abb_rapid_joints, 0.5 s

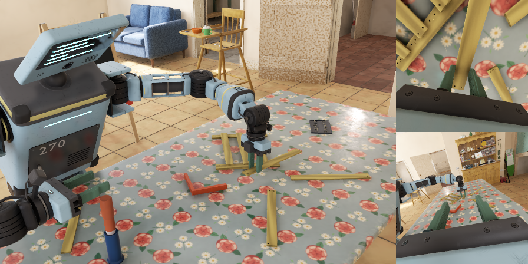R joints 102 47 -61 80 -22 62 -76, 591 -152 329, 0 100 0, 100 0 0, 58. L joints 116 64 -95 74 -89 81 92, 551 507 62, 0 -1 -100, 99 -16 0, 30. Torso joints 362. Base. Camera 1319 -510 810, -66 62 -43, 70 71 -4
T_ROB_R: MoveAbsJ [102.2,46.6,-61.0,79.6,-22.1,62.5,-75.6], vmax, fine, tool0;
T_ROB_R: g_MoveTo 57.9;
T_ROB_L: MoveAbsJ [116.2,63.7,-95.0,74.4,-88.7,80.9,91.8], vmax, fine, tool0;
T_ROB_L: g_MoveTo 29.9;
Set_torso [361.9];
Set_base [0.0,0.0,0.0];

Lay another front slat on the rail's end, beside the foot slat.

T_ROB_R: MoveAbsJ [102.2,46.6,-61.0,79.6,-22.1,62.5,-75.5], vmax, fine, tool0;
T_ROB_L: MoveAbsJ [114.7,68.7,-93.0,63.9,-87.4,81.4,106.3], vmax, fine, tool0;
T_ROB_L: g_MoveTo 0.4;
Set_base [-0.1,0.2,0.0];
